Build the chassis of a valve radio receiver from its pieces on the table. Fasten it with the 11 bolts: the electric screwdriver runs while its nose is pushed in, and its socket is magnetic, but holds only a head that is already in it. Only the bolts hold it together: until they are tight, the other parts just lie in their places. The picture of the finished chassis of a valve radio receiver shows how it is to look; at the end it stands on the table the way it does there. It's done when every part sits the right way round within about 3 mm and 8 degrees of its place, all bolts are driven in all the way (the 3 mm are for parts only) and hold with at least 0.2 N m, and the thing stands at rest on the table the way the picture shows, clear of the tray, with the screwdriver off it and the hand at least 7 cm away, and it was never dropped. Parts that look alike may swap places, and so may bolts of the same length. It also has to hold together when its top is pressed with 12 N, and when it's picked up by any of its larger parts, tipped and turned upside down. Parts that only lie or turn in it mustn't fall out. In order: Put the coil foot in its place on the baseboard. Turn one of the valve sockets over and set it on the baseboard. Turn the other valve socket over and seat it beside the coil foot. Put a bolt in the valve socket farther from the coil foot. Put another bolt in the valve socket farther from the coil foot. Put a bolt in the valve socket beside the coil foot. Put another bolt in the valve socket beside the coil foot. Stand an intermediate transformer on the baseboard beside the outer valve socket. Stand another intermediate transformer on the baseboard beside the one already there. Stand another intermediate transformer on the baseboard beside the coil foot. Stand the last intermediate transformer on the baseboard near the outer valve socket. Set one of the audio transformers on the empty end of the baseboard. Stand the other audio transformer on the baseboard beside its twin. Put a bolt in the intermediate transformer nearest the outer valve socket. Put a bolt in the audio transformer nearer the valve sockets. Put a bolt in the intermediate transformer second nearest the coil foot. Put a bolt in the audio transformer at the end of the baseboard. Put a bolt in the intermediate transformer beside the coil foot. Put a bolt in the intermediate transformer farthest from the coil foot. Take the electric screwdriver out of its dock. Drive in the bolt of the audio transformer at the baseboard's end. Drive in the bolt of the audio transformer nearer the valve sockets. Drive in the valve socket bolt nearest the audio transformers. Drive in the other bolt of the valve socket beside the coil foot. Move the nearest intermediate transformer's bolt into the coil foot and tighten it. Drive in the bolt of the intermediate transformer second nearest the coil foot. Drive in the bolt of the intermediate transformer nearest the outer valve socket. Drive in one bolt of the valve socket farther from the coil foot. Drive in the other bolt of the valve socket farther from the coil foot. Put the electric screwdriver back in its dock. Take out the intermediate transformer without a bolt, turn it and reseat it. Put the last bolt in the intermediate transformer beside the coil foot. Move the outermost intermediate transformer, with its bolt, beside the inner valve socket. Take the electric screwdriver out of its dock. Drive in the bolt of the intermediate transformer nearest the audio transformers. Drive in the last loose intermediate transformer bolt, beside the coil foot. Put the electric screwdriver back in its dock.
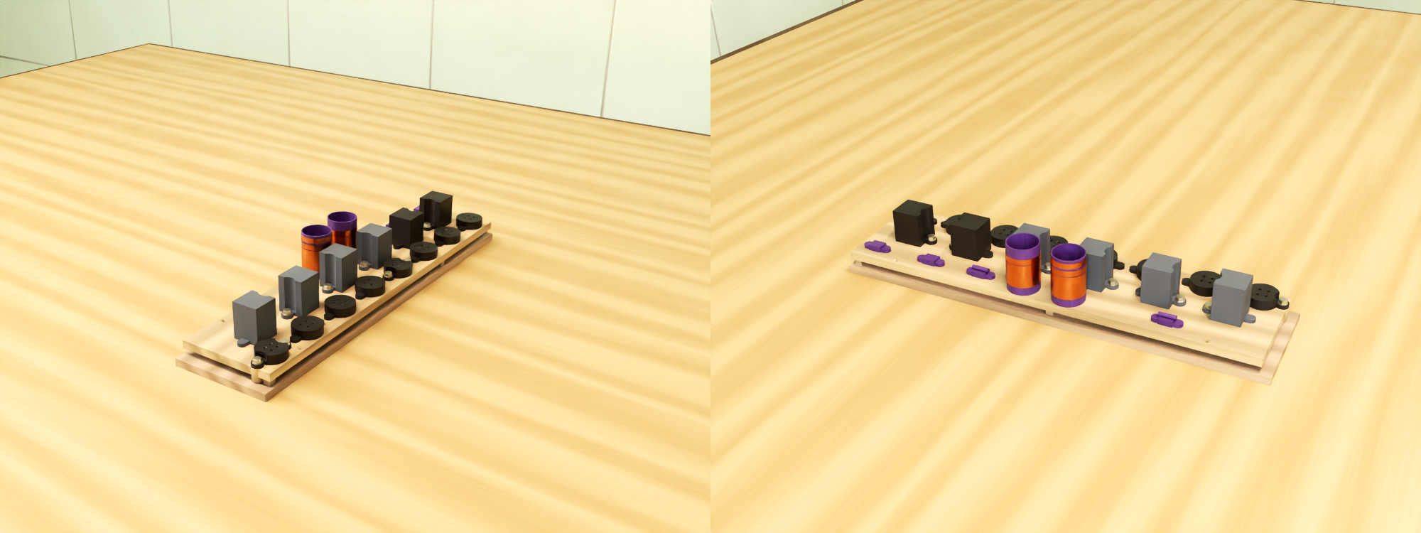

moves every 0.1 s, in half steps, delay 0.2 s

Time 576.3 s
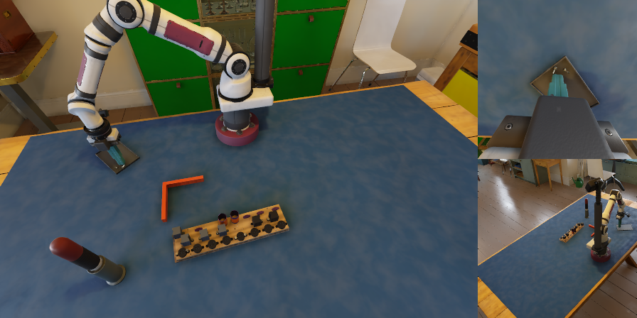C550 R392652378500600500401500488000

hold
hold
R500494500
R499482498
R497476500
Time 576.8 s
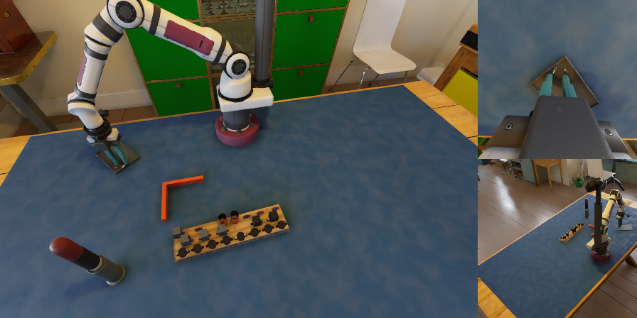C550 R392652378500600500401500488020

R500484500500502500500
R500494500500504500500
hold
hold
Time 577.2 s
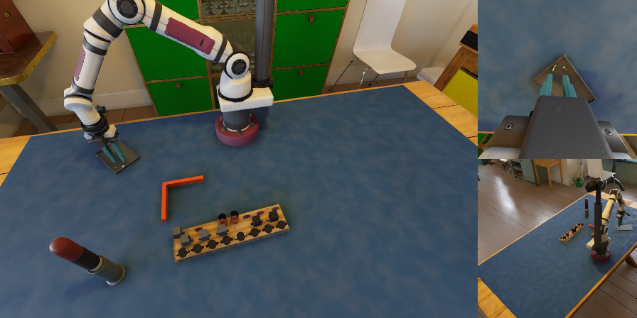C550 R392648378500600500401500489020

hold
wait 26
R500500500503498500500
R502500499508490504500
R504498499512484508500
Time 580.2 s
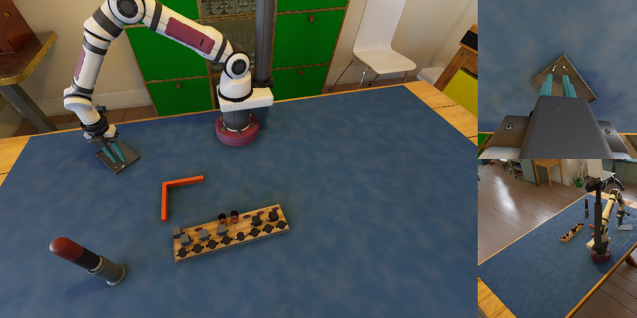C550 R392648378500600500401500490020

R504496499517478512500
R503496497521476513500
R502496499523474515500
R502496499523474515500
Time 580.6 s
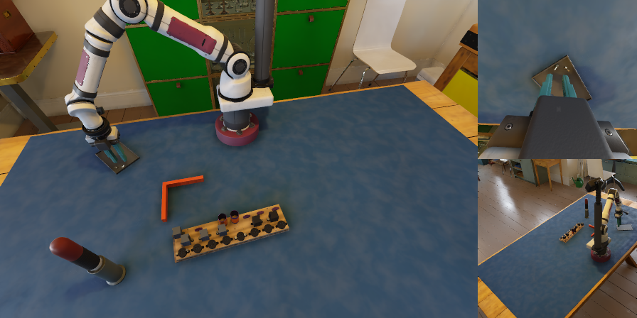C550 R393648378492599510403495476020

R503494497523474515500
R503494497523474515500
R502496496523474515500
R502496496523474515500
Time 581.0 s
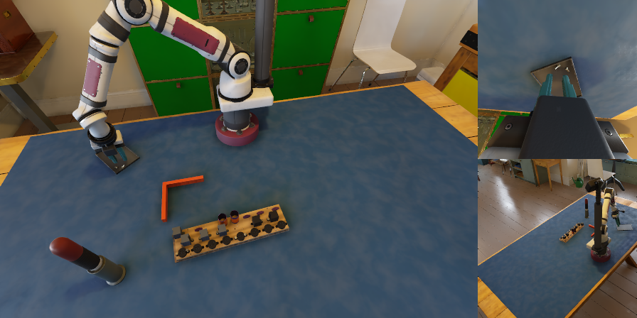C550 R393647378478595524410490457020

R503496497523474515500
R505494496523474515500
R503494495523474515500
R502496493523474515500
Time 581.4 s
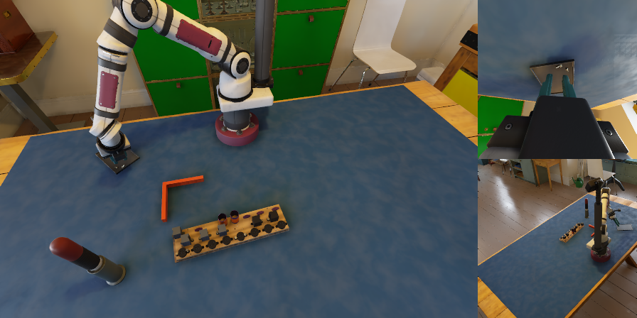C550 R394646377460585534424490436020

R502496493523474515500
R502496493523474515500
R503498495523476515500
R502502496519478513500
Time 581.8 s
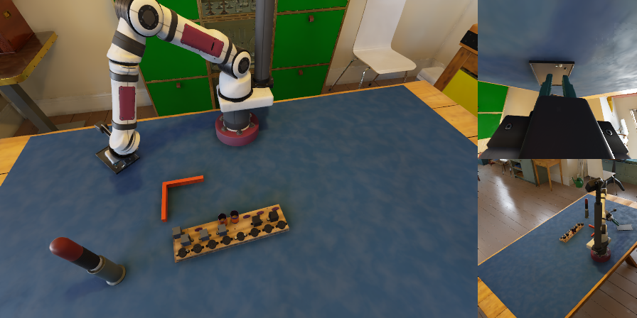C550 R394645376446575538437493423020

R502508496513484510500
R503514497509490505500
hold
hold
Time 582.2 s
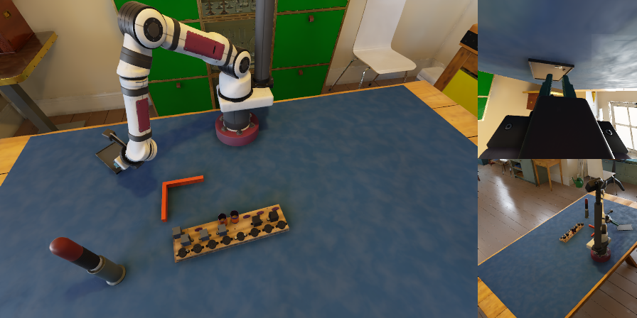C550 R394646375434565538449499414020

R500500500500500500500
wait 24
R500500500500498497500
R500500503501494492500
R502502506502488483500
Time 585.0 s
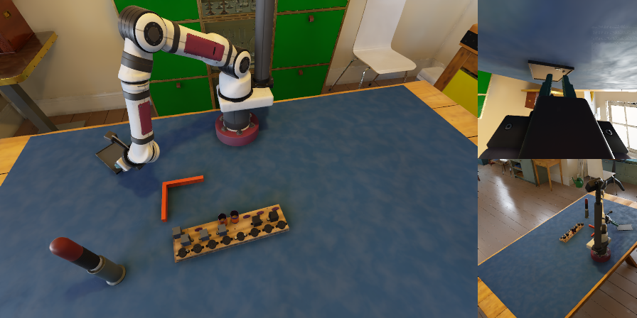C550 R395647375434564538450500414020

R505502506504482476500
R507502505503478472500
R507502505500476472500
R505502503498476473500
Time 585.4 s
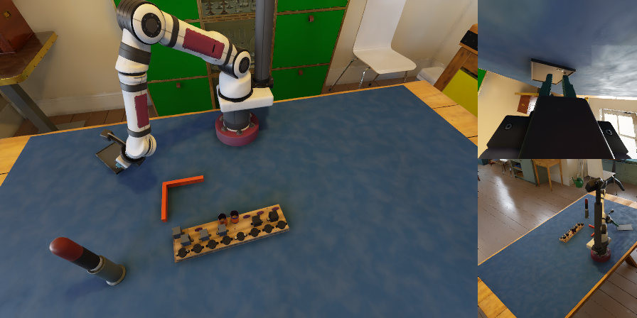C550 R395647376438571534457506410020

R506502501497474474500
R504502499495472475500
R503502497493470479500
R503500497492470481500
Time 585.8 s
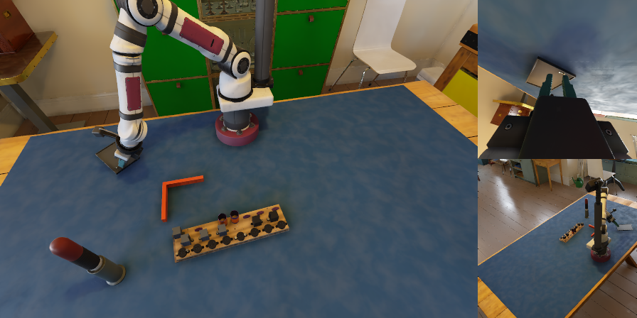C550 R396647376450584521480513403020

R502498496492468484500
R501498494489468486500
R501498494488468489500
R498498494487466490500
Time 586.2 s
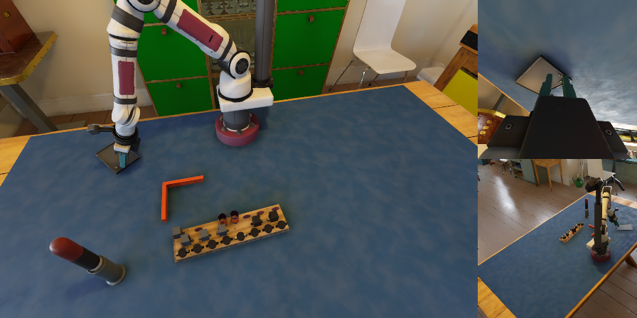C550 R397647376458591505505508400020

R495496494486466493500
R498496494486466496500
R499498496486466499500
R495498497484468503500
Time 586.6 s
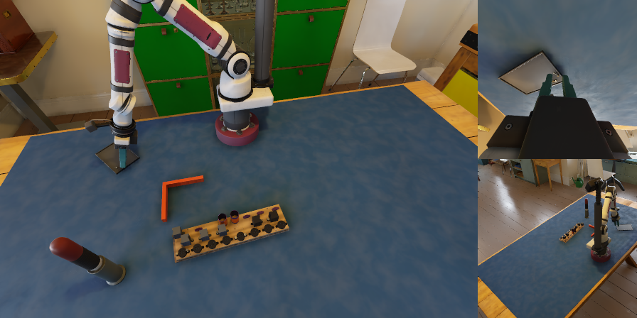C550 R396647374464593489526499404020

R492496496482468507500
R491496495482468510500
R492496496485468513500
R490496498486470514500
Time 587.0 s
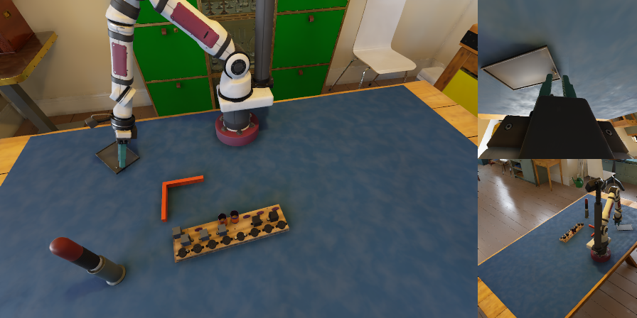C550 R395646373468590470550489414020

R489496499484472516500
R487496500484472518500
R486496501485474523500
R483496504486476524500
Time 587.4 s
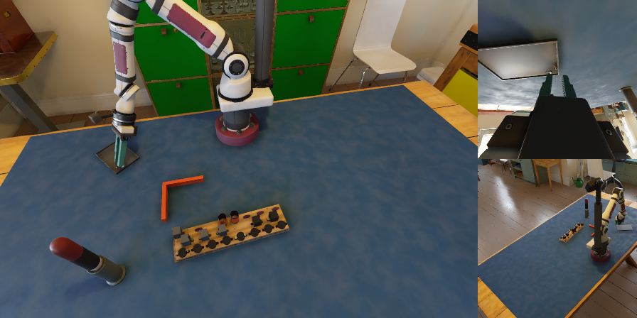C550 R393646373468582453569486429020

R483500504488478526500
R484502503489482525500
R487508503492486519500
R493512504495492512500
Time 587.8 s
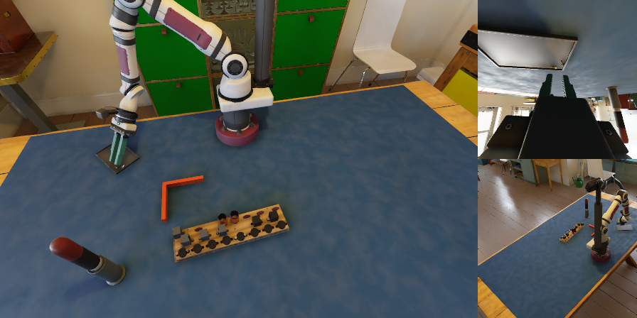C550 R389645373464570438584495446020

R497508503
R498502501500500503500
R500500500
hold
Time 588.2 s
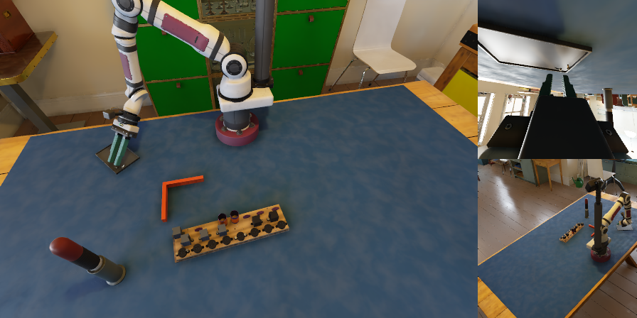C550 R388647374462564434587500450020

hold
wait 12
R500504497500496500500
R499510496500494500500
R499512496500494500500
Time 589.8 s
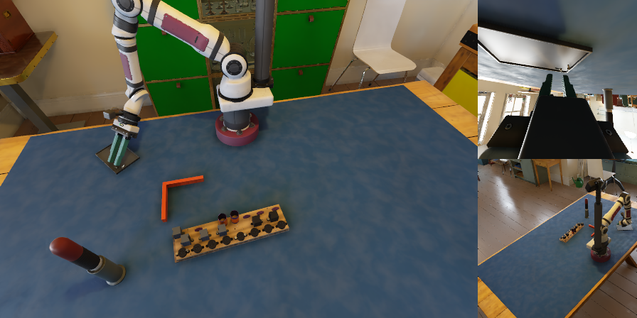C550 R388647374462564434587500451020

R499510496
R499510496
R499510496
R497508497
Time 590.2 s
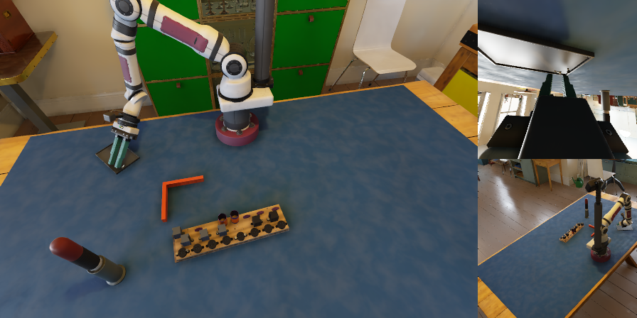C550 R388649373464565432589500453020

R499504498
R500502500
hold
R500500500500500500497
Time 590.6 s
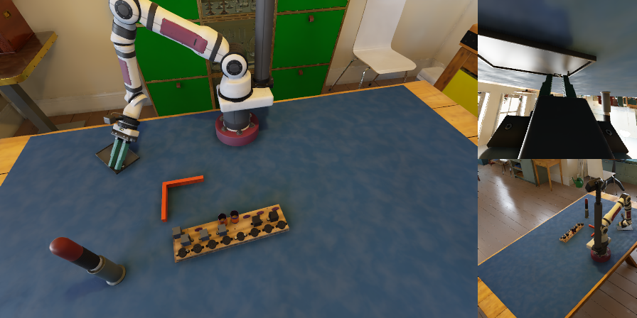C550 R387651372464564432589500453020

hold
hold
R500500500500500500497
hold
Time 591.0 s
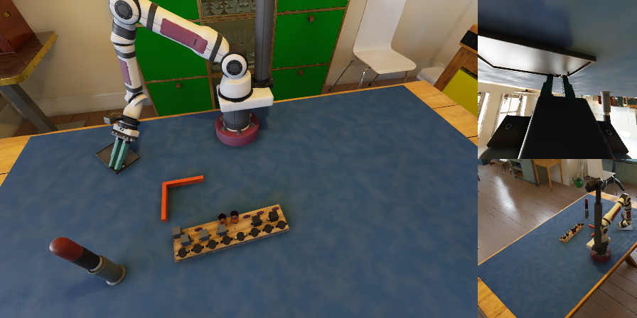C550 R387651372464565432589500453017

R500500500500500500497
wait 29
R500490500
R500468497
R495460478500496500500
R485468445500490500500
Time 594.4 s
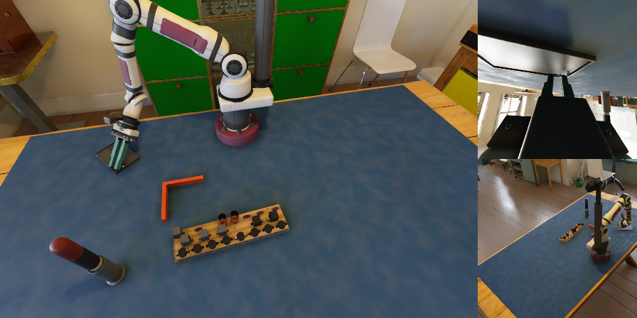C550 R387650372464564432589500453014

R478488420500484500500
R476510411500484500500
R479526424498486501500
R487532453498490501500
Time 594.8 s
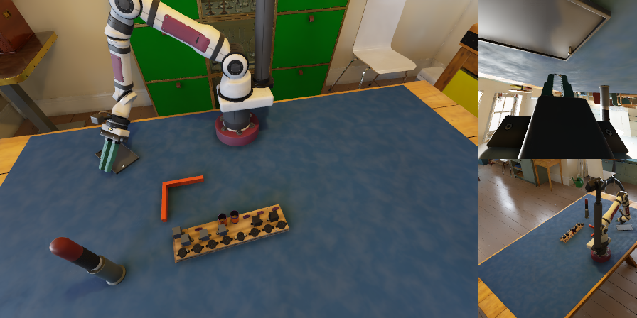C550 R384644362469565431591501459014

R495530478
R499524493
R499516498
hold
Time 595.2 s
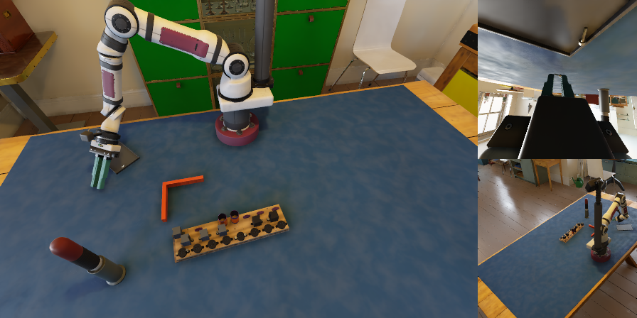C550 R381650350474565428594500466014

hold
hold
hold
hold
hold
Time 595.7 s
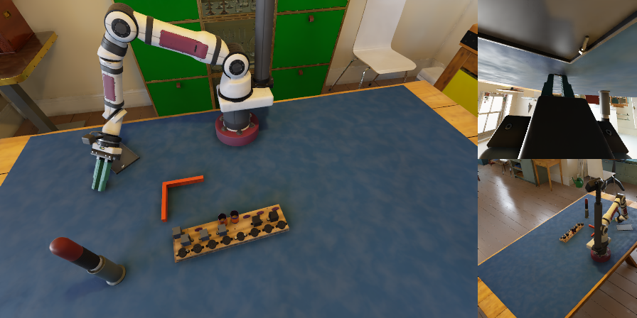C550 R381651350474564428594501466014

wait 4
R500502500500500500505
hold
hold
hold
R500500500
R500486500
R499468498502502499500
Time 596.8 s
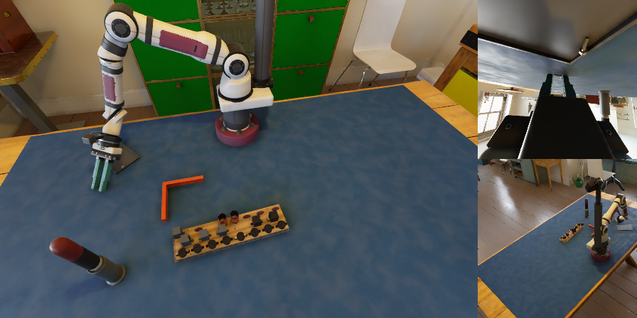C550 R381652350474564428594501466019

R503464497506508495500
R507472496512516490497
R509482498516522484500
R508490501517524483500
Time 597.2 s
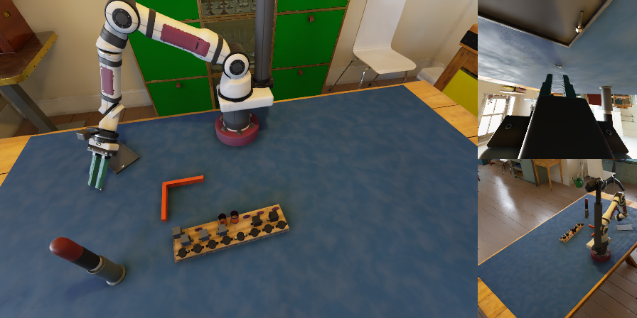C550 R382646350472567431593499462019

R510496502519526485497
R510498502518528488500
R508498504518530490500
R505500503518530493500
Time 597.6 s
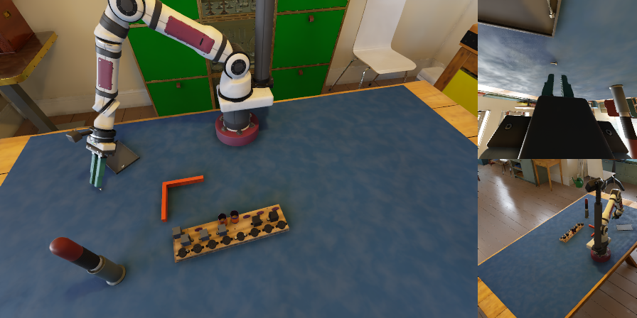C550 R384644350469578446583495445013

R504500502517532496500
R505502503516532497500
R505504506516534500503
R504502505514534501500
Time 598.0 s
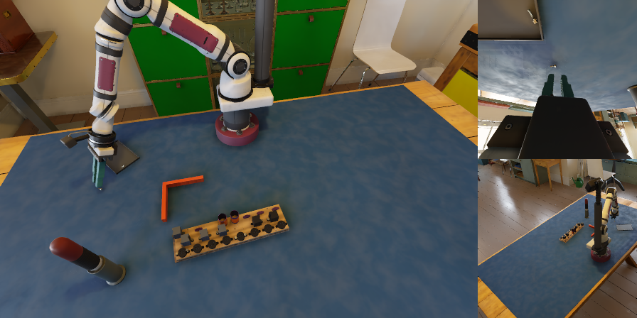C550 R385644351462586465568500427013

R504502505512534505497
R504502505510532510500
R504502505510532512500
R503502503509532514500
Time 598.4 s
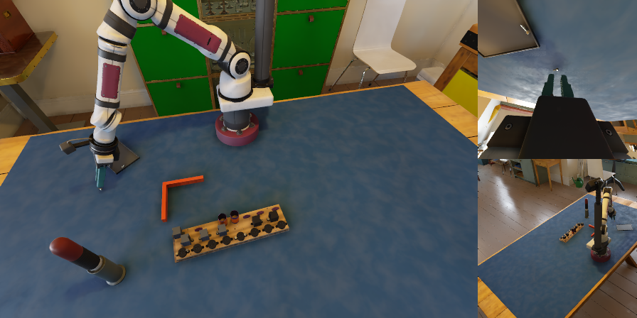C550 R386644352454587484547509412013

R501504504507532515500
R501504504506532516500
R501502502504530517503
R503504500502528522500
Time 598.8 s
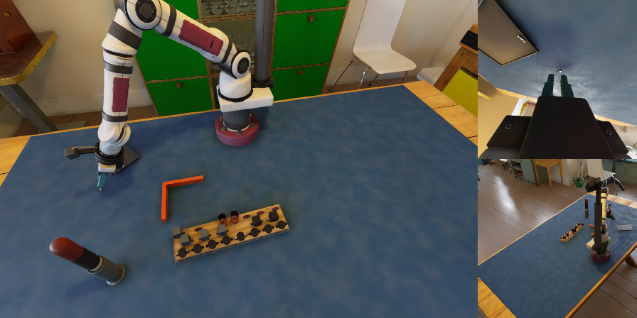C550 R386645353443582501524517404013

R503504500502528524497
R503502500499526524500
R502502499496524527500
R502502496494524528500
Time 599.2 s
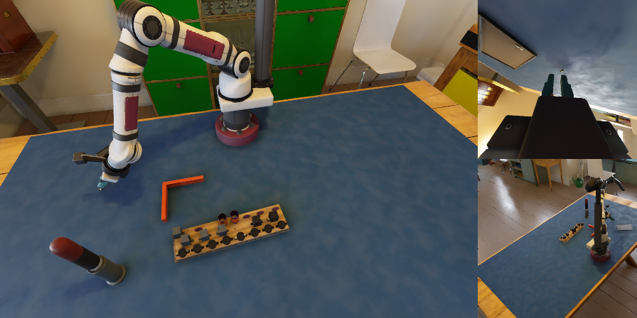C550 R387645353432572515500520402013

R502504493494522528500
R501506492493520529500
R501506489490518529503
R503506487490516529500
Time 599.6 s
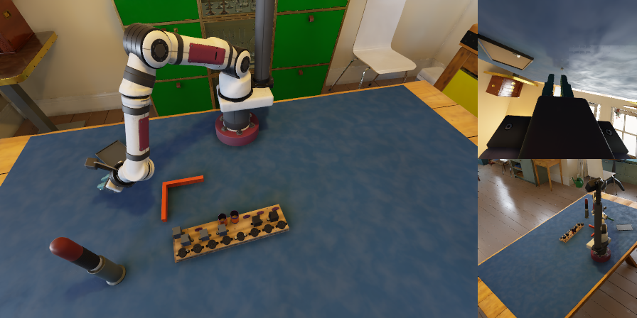C550 R387646352423558525479514403013

R504508492491512523500
R505512493492508519497
R502510496496504511500
hold
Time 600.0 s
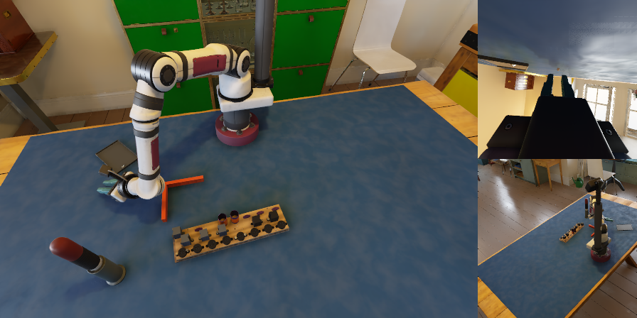C550 R388648350415543531466501406016

hold
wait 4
R500500500500500500503
hold
hold
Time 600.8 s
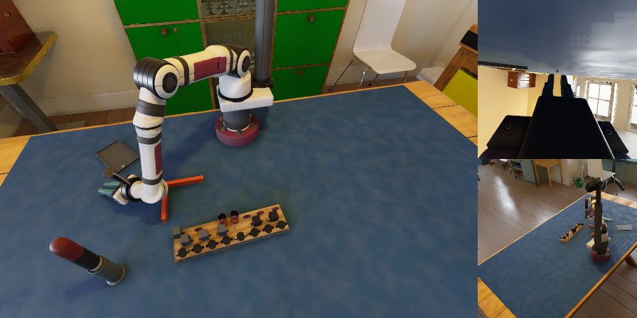C550 R388648350415542531466500406013

R500500500500500500497
hold
hold
hold
hold
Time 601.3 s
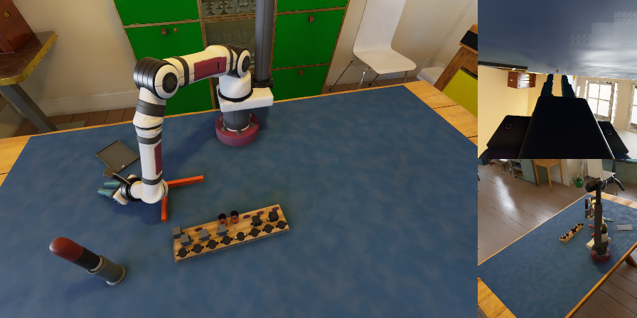C550 R388648350415542531466500406014

R498502501
R494504502500496500500
R491506505
R489506506500496500503
R489506506
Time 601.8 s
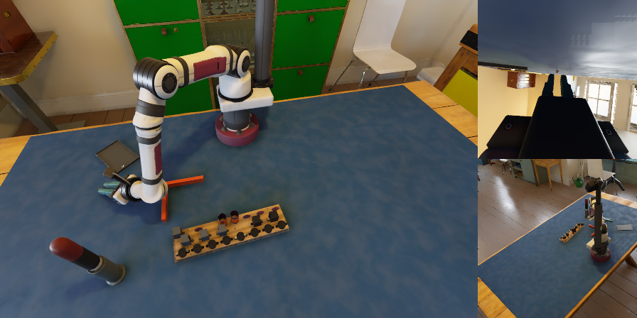C550 R387649350414542530467500406012

R491504505
R490504503500500500496
R490506503
R491506502
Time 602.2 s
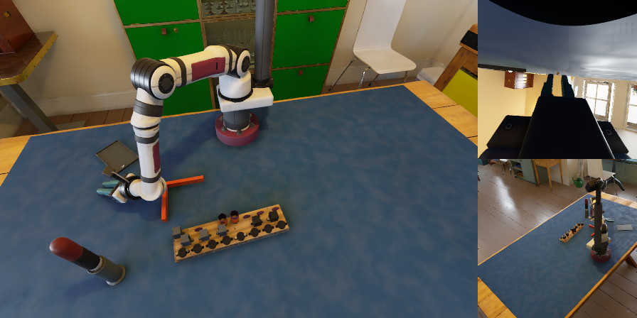C550 R385650351414542528469500405015

R491504502
R491504502
R494502502
R496502501500500500488
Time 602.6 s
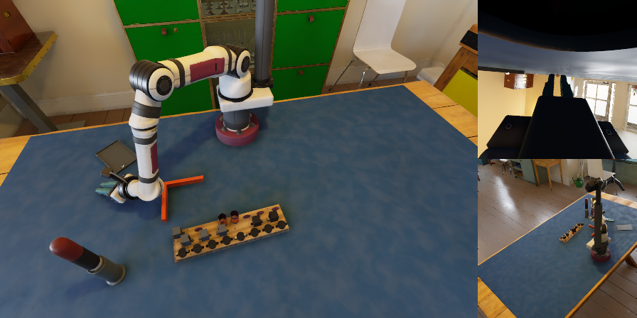C550 R383651352414542528469500405011

hold
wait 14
R498500501
R506488498499500496500
R515470493500498490500
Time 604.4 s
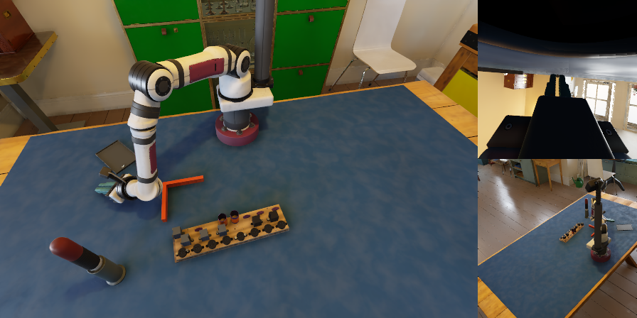C550 R382651352414542528469500405006

R529464481500494482500
R542470473498490473500
R550480469498488466500
R553486470498488463500
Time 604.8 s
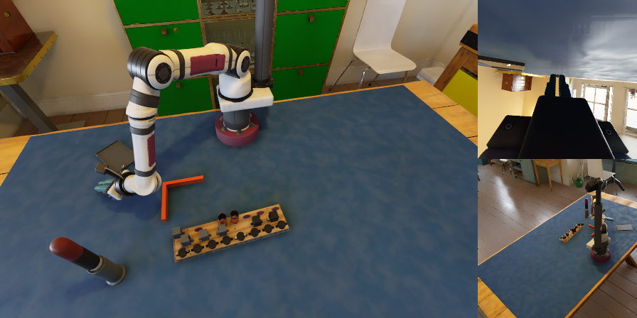C550 R385646350416548526471502404006

R554490468498490463500
R556492467498490463500
R554492468498488463500
R555492470498488463500
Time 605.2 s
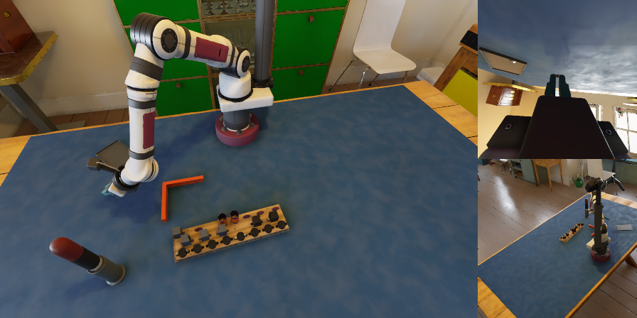C550 R397643344429568519480506402006

R557492469498488463500
R557492466498488463500
R557494466498488463500
R556494467496488464500
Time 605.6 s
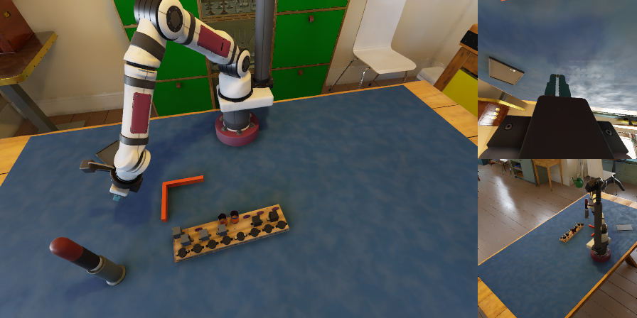C550 R409641337448584512491509401006

R556496467495488463500
R557496466497486461500
R559496467497486461500
R560498469498488463500
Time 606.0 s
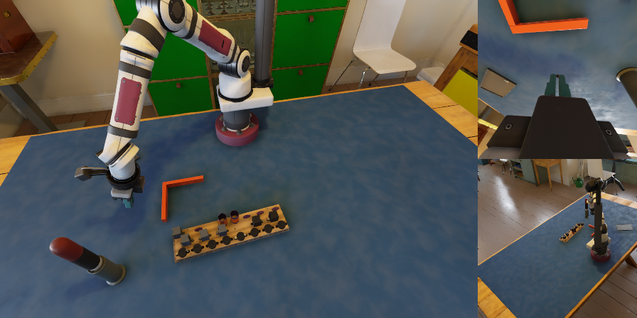C550 R421640330470595507502508400006

R561498470498488463500
R561498470497488461500
R561500470495488463500
R560504472495488463500
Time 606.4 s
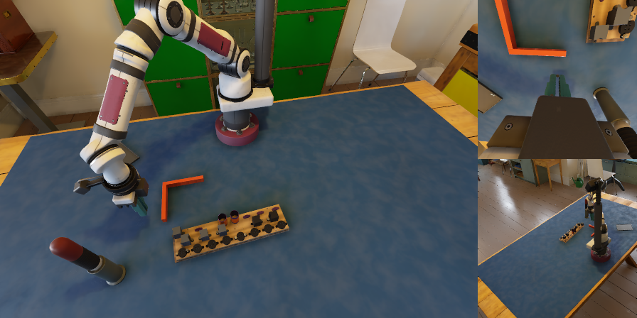C550 R433639324496600505513505401006

R551508474496490467500
R541516477497492471500
R527524486498494481500
R511530494
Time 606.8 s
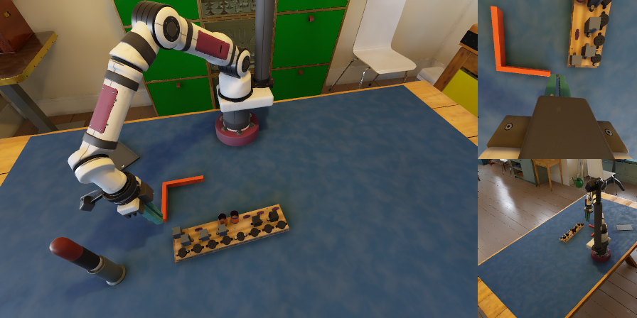C550 R445640318521598503522498402006

R503522497
R500510500500500500500
R500502500
hold
